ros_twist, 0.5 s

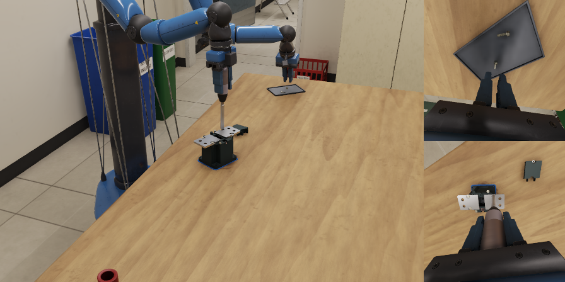R 637 -41 239, 6 1 -100, -22 98 0, 35. L 363 586 48, -10 24 -97, -90 -43 -1, 14. Base. Camera 1642 -910 737, -69 56 -46, 64 77 -2

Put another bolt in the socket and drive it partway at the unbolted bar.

right_twist: {linear: {x: -0.001, y: -0.003, z: 0.014}, angular: {x: 0.00, y: 0.00, z: 0.00}}
right_gripper: {position: 0.026}
left_twist: {linear: {x: 0.000, y: 0.000, z: 0.000}, angular: {x: 0.00, y: 0.00, z: 0.00}}
left_gripper: {position: 0.014}
cmd_vel: {linear: {x: 0.000, y: 0.000}, angular: {z: 0.000}}
